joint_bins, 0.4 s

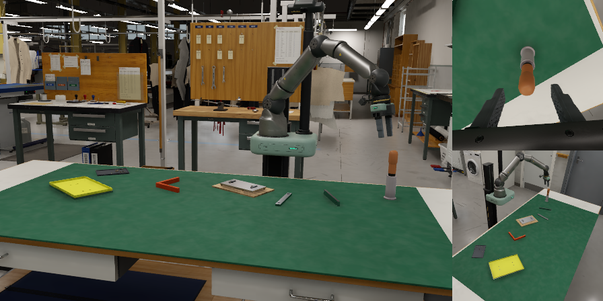R joints -61 37 -15 82 11 50 -14, 438 502 256, 14 17 -97, -85 53 -3, 63. Torso joints 535. Base. Camera 2296 301 532, -95 -23 -20, -24 97 1

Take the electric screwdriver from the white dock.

137 162 131 61 125 196 129 138 128 128 128 128
